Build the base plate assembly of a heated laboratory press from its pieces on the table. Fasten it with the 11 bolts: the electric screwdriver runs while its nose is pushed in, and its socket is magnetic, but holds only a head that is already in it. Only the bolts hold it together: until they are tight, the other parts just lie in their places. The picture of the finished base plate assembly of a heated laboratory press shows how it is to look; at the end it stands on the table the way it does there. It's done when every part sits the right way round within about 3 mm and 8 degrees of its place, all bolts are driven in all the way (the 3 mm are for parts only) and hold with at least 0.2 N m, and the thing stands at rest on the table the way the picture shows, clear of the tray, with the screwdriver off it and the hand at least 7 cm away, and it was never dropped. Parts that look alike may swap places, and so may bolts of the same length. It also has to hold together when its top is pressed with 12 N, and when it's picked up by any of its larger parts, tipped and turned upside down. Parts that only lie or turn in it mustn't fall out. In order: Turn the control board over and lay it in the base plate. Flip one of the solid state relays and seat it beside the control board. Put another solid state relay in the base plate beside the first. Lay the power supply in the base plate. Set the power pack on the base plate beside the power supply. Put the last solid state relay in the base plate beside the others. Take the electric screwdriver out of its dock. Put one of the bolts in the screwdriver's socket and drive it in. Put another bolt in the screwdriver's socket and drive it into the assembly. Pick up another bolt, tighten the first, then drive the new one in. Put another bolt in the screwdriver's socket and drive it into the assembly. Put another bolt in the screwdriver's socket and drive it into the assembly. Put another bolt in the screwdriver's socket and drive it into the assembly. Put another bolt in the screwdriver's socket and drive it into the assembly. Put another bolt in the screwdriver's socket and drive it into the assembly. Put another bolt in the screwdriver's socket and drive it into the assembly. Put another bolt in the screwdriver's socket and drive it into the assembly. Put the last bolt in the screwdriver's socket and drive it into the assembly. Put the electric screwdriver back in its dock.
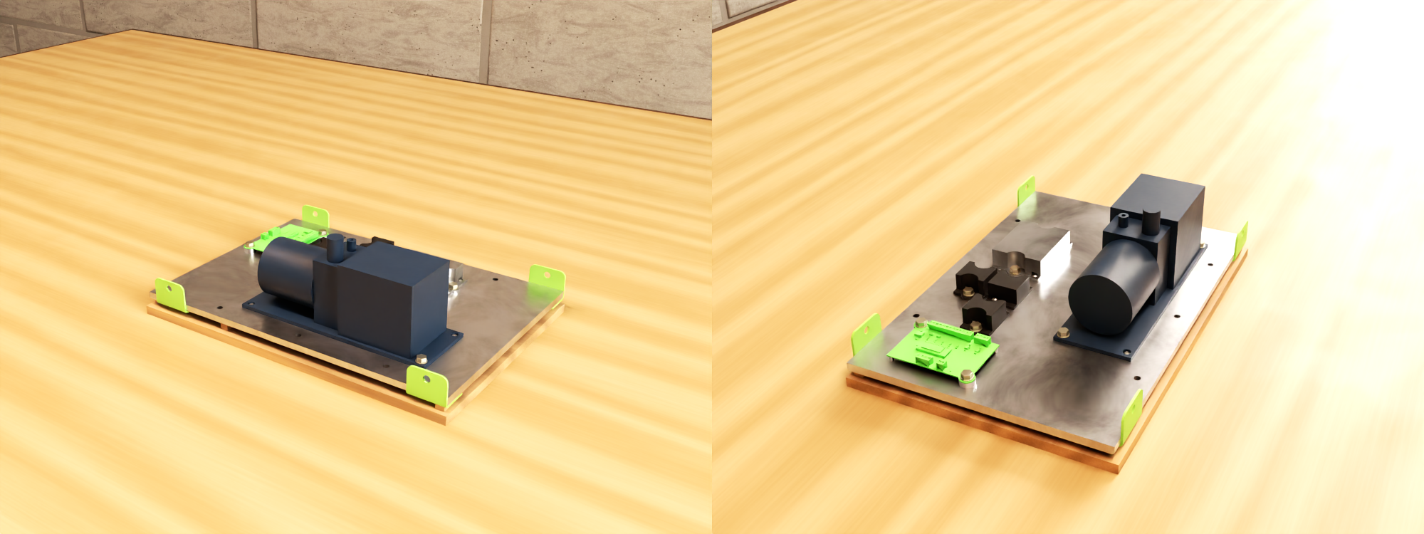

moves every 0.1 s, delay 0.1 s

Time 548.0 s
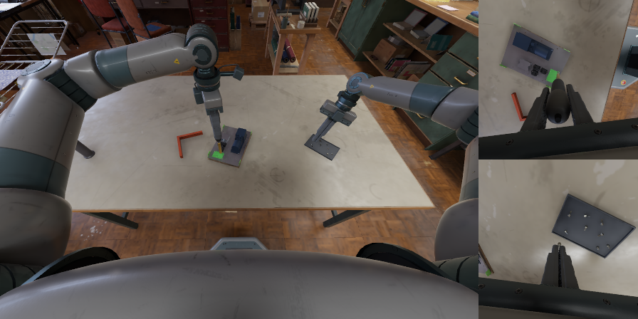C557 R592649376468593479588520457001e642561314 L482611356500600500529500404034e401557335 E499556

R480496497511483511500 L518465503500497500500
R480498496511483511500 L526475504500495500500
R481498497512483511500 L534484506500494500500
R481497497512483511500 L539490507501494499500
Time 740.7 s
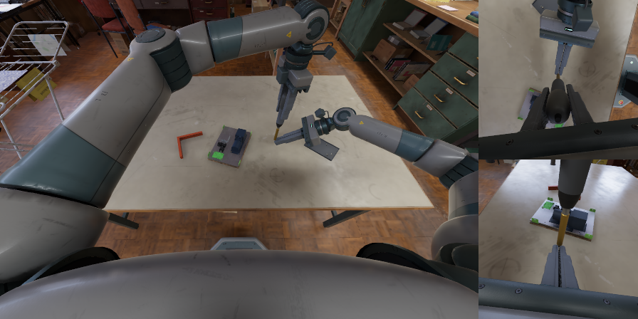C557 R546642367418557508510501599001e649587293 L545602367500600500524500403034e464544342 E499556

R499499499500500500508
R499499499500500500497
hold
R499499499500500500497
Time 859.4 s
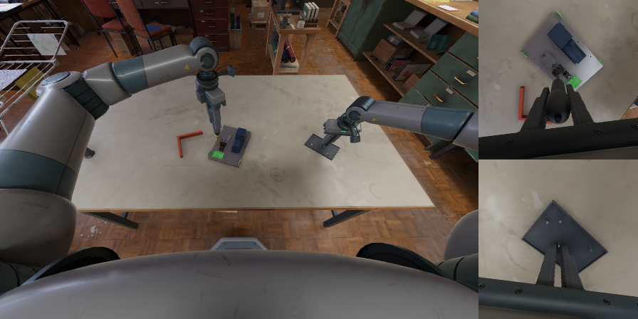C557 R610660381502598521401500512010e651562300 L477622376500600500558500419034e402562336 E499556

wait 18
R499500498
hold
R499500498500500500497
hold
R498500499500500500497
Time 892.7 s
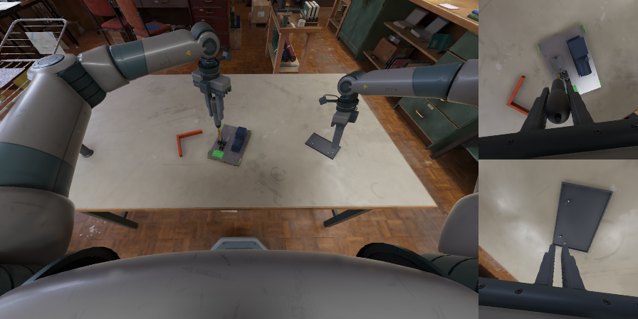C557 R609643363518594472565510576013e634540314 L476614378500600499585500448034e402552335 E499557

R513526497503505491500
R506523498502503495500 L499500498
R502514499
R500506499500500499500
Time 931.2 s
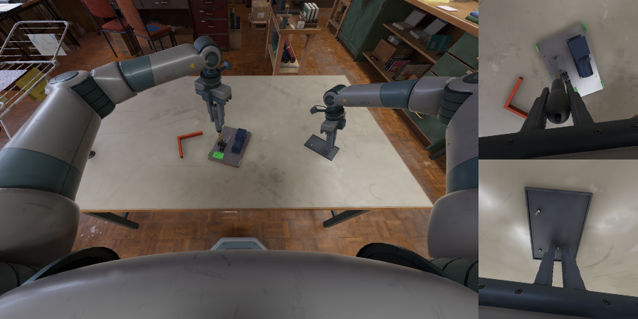C557 R616662374527593474569500572014e630555326 L480625381500600499586500448034e407564337 E499556

R499499499500500500497
hold
hold
hold
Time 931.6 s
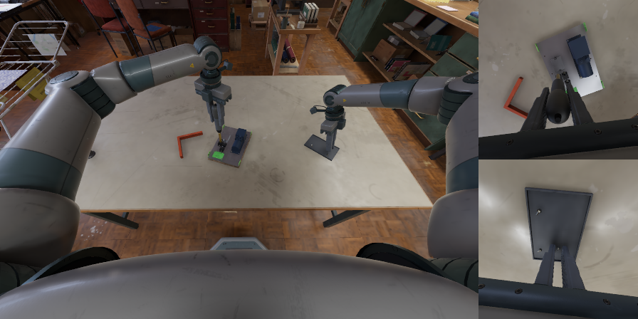C557 R616662374527593474569500572013e630555326 L480625381500600499586500448034e407564337 E499556

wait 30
R500498500
R500491500
R500483500
R499478498502504501500
R500478496505509503497
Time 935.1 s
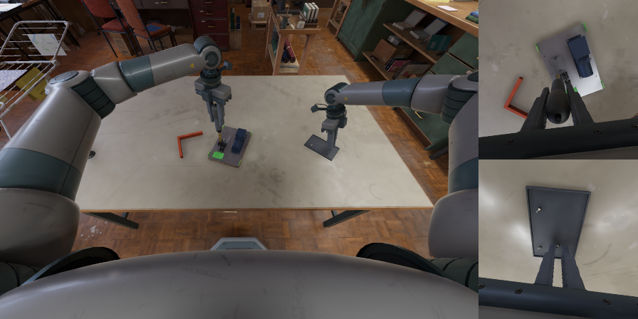C557 R616659374527593474569500572013e630554325 L480625381500600499586500448034e407564337 E499556

R500485493507514505509
R502492493508517506500
R501501493508517506497
R501507494507516506500
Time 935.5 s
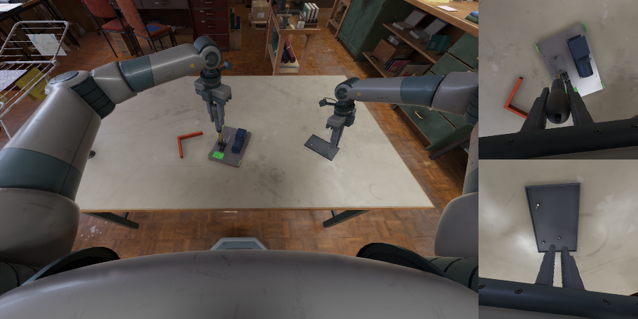C557 R616653372518596478580499560012e636549319 L479624381500600499585500448034e406562338 E499556

R500513495505512505500
R500515496503508503500
R499512498
hold
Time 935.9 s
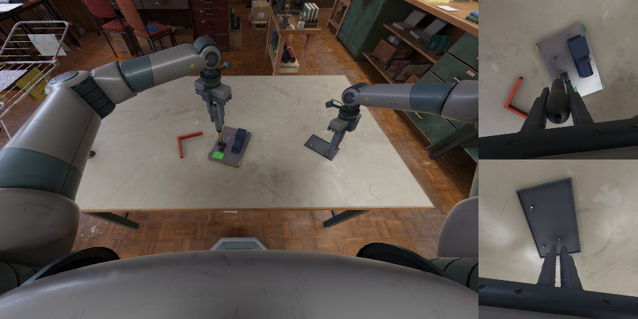C557 R616657370510598482588500548008e640551314 L479624381500600499585500448034e406562338 E499556

hold
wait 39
R500500500500499500500
R500502500500498500500
R499503500
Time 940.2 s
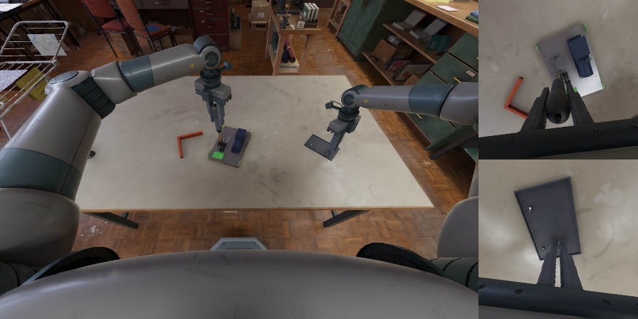C557 R616658370510598482588500548008e640552314 L479624381500600499585500448034e406562338 E499556

R499503499
R499503499
R500503499
R500503499
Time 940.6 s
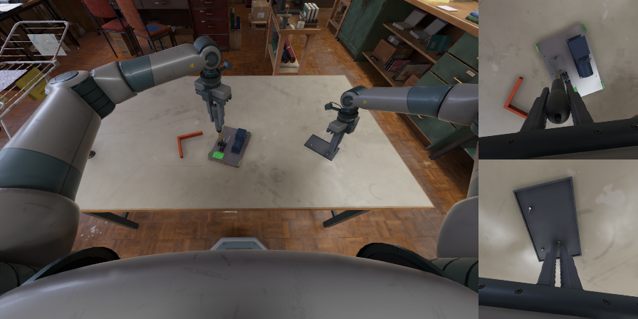C557 R616660370510598482587500549008e640553314 L479624381500600499585500448034e406562338 E499556

R499502499
R499502500
hold
R499499499 L499498499
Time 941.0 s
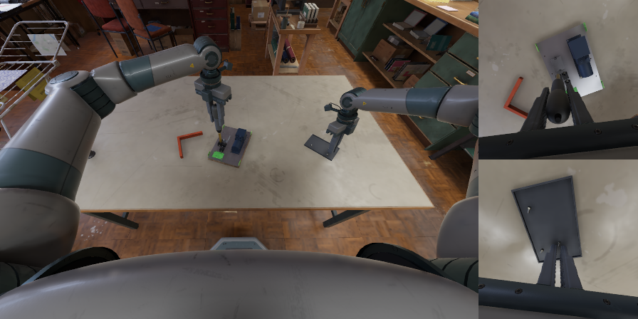C557 R616661370510598482587500549008e640554314 L479624381500600499585500448034e406562338 E499556

hold
hold
hold
hold
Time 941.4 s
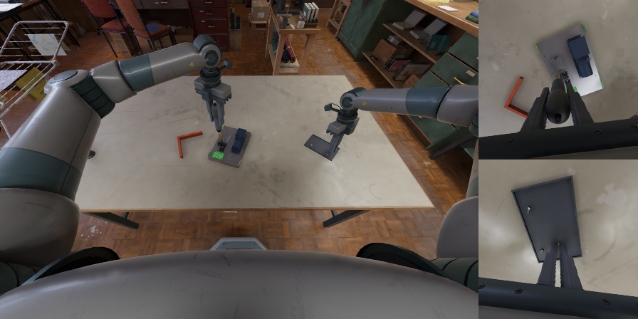C557 R617662371510598482587500550008e642555315 L480624381500600499586500448034e407563337 E499556

hold
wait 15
R499498500
R498498501
hold
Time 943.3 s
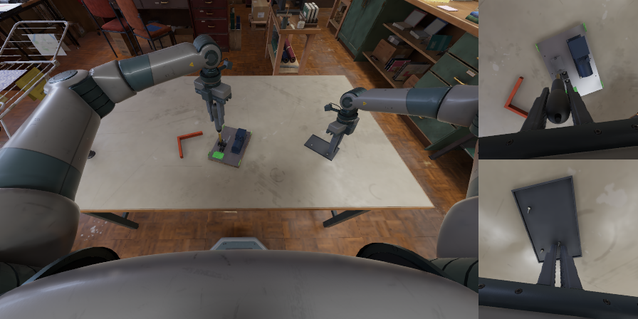C557 R617662371510598482587500550008e642555315 L480624381500600499586500448034e407563337 E499556

R498499501
hold
R499500499 L499502499
hold
R499500499500500500497
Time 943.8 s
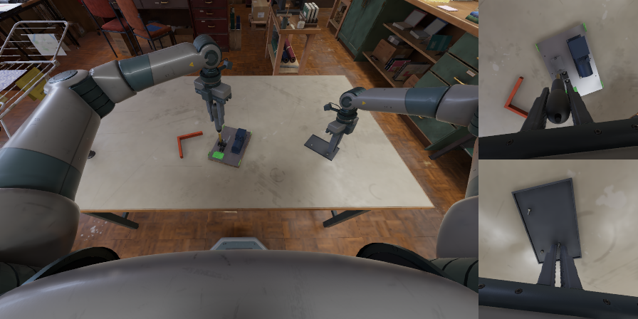C557 R617662372510598482587500550008e641555316 L480624381500600499586500448034e407563337 E499556

hold
hold
hold
hold
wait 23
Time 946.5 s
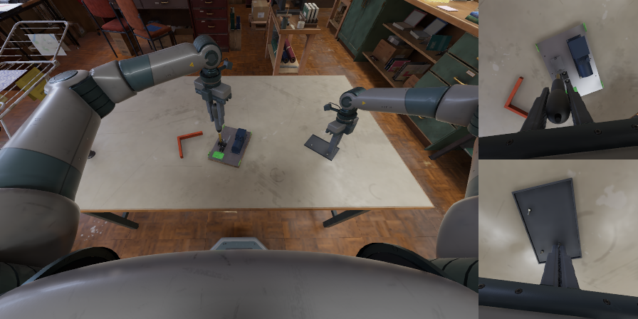C557 R616661371510598482587500549002e640554314 L479623381500600499585500448034e406562338 E499556

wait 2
R499498499 L499500499
R499492499 L499496499
R499484499 L499490499
R499474499 L499482499
R499468498 L499471499
R499470498 L500466499
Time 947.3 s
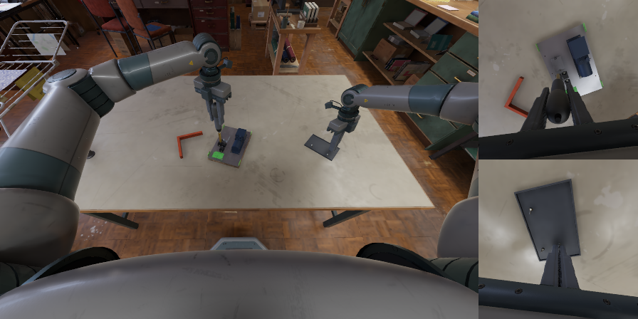C557 R617658371510598482587500550002e642553314 L479623380500600499586500448034e407562337 E499556

R500476499 L500466499
R499486499 L499473499
L499479499
hold
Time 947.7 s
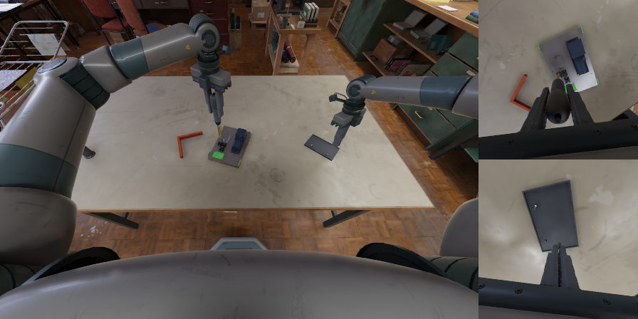C557 R617650372510598482587500550002e644550313 L480612381500600500586500448034e407556338 E499556

L499493499
hold
hold
hold
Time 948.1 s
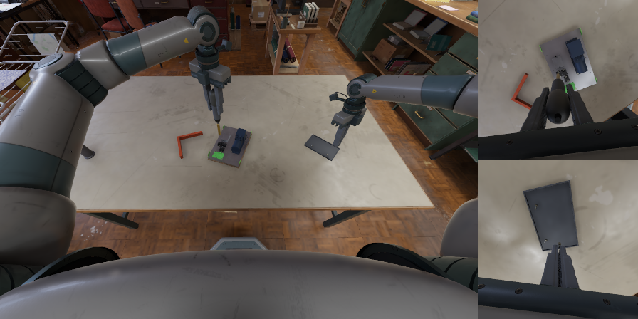C557 R617650371510598482587500550002e644549313 L480609381500600499586500448034e408555338 E499556

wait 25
R496496499501499502500 L499492498
R491494499501498504500 L499485498
R482492499502495509500 L504473497500501500500e506478502
R474493499502492513500 L511465495500503500500e511468503
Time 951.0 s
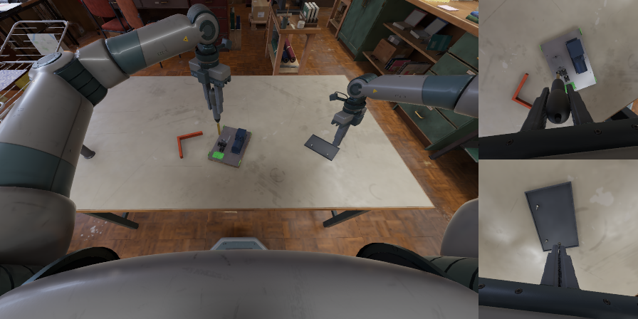C557 R616649371508598483586502551002e644549312 L480608381500600499586500448034e408554338 E499556

R468495498504490516500 L526467493500506500500
R465498497505489518500 L541476490500508500500
R464497498506489519500 L552484488500510500500
R464497499506488519500 L556490487500511500500
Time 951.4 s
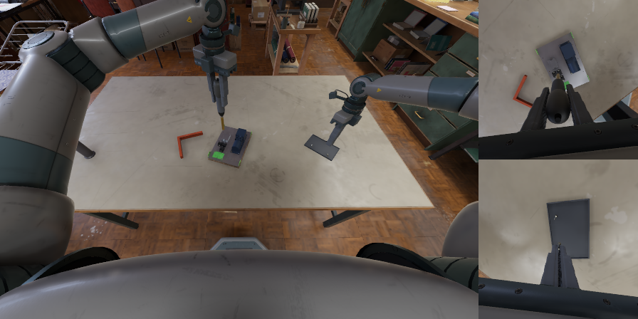C557 R609646368494599486580513559002e649549306 L490597378500600499582500443034e416543339 E499556

R463498499506488519500 L556494486501512499500
R462497500507489519500e504510494 L556495487500512499500
R462497498508489519500 L557494487501512499500
R462497498509489519500 L558494488500512499500
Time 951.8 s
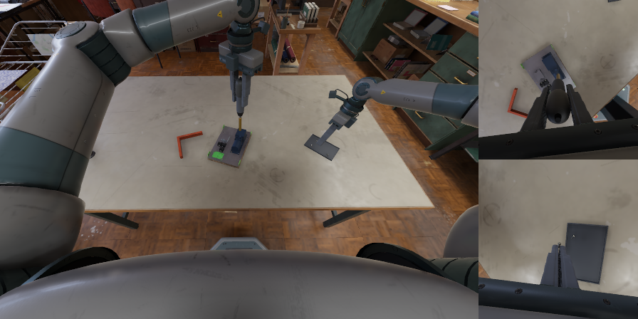C557 R594648371474596490566525571002e649554306 L506596375500600499574500433034e429543343 E499556

R463498498510489519500 L559494487501512499500
R464497499510489518500 L557493487500512499500
R464497499510490518500 L552492487501511499500
R464496499511490518500 L545493489501510499500
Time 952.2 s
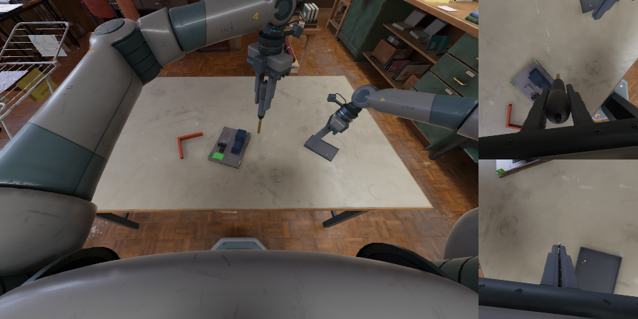C557 R584647368454589496551530581002e653558300 L529594370500600499563499422034e449540343 E499556

R464496499512491518500 L534495492501507499500
R464495499513491518500 L524496495500505500500
R464495499513491517500 L513497497500503500500
R463494499513492517500 L506498498
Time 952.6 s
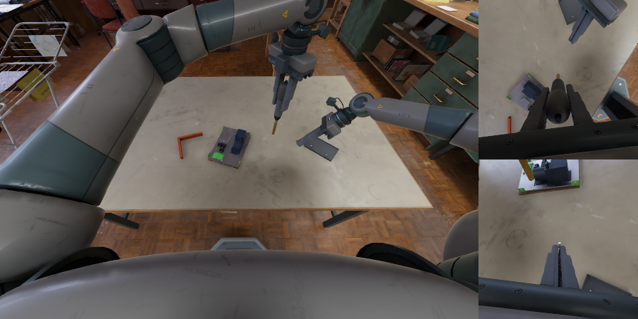C557 R572646368437578501535527590002e653565297 L542593367500600499555499417034e461539342 E499556

R463494498513492517500e498523498 L501503498
R464493497514493517500 L499510498
R465494497515493517500 L499514498
R467492498515494517500 L499514499
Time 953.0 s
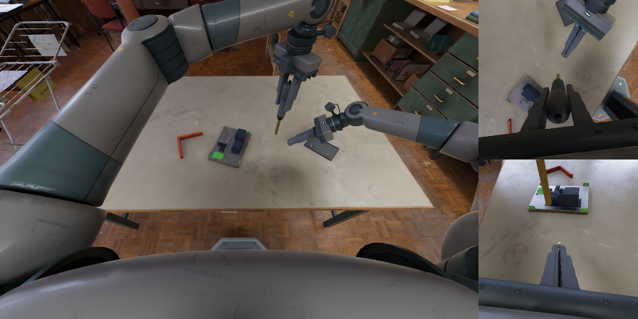C557 R560644368423564504521519596002e653571296 L544594367500600499554499416034e463539342 E499556

R469494498514495516500 L500510499
R472494498513496514500 L499506499
R477496498510497511500
R483497498507498508500 L499500499
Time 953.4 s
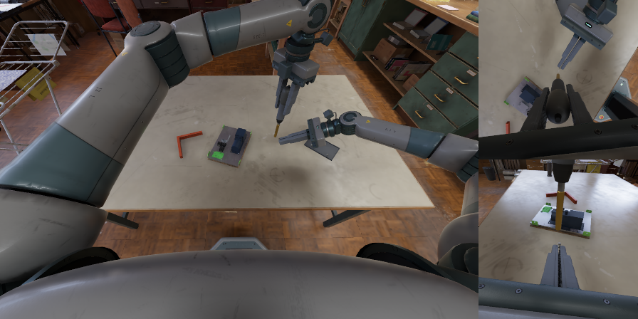C557 R548643370412548507511506599002e650581297 L541599369500600499555499417034e461543343 E499556

R490498499504499505500
L500500499
hold
L499500499
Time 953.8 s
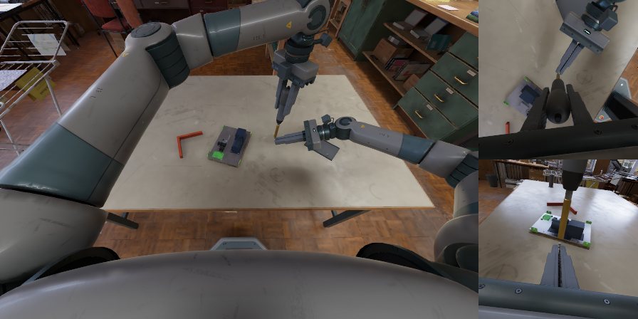C557 R544642370409541508509500600002e649586297 L542599370500600499555499417034e461543343 E499556

hold
R499498499
hold
hold
hold
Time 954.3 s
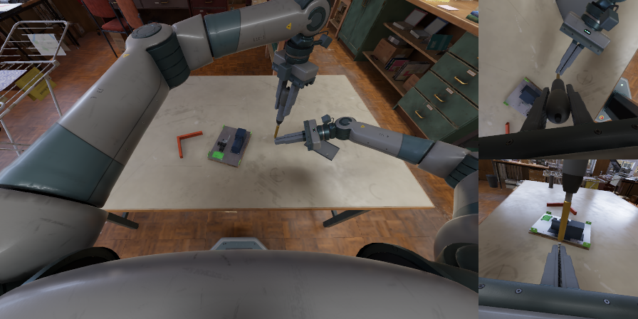C557 R543642370409540508509500600002e649586297 L542600370500600499555499417034e461544343 E499556

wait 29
L499498498
L499499498
L499500498500499499500
L499501499
L498501499
L498501499500499499500
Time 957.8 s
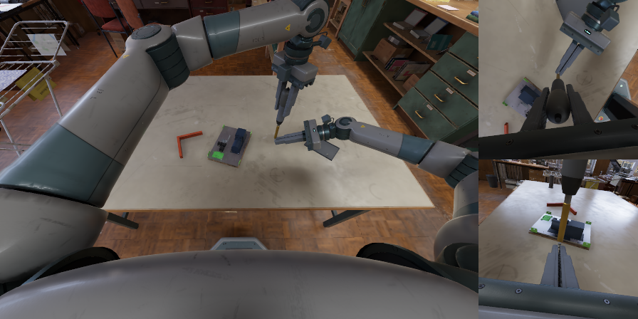C557 R543642370409540508509500600002e649586297 L542601370501600499556499417034e461544343 E499556

L498502498
hold
L499501498
L499500499
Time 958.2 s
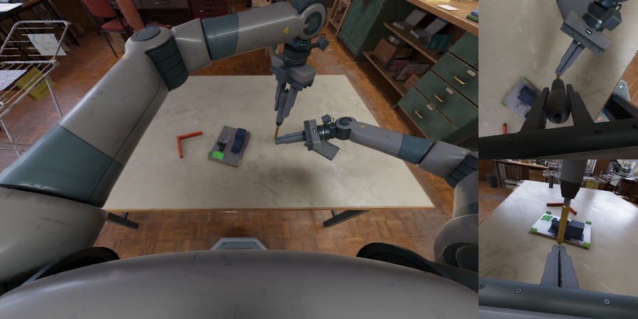C557 R543642370409540508509500600002e649586297 L541602369502600499557498418034e460545343 E499556

L499499500
L498499500
L497499498
L498499497
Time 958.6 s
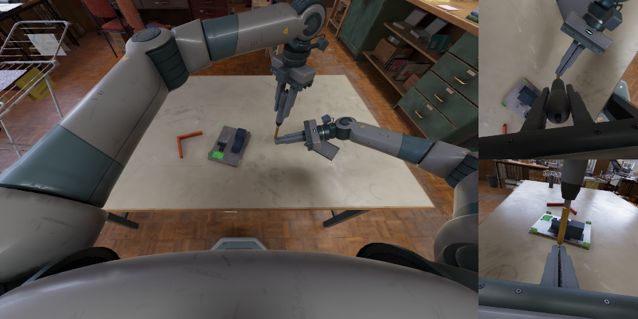C557 R543642370409540508509500600002e649586297 L541602370502600499557498418034e460545343 E499556

L500499497
L501499498
L501498500
L499498500
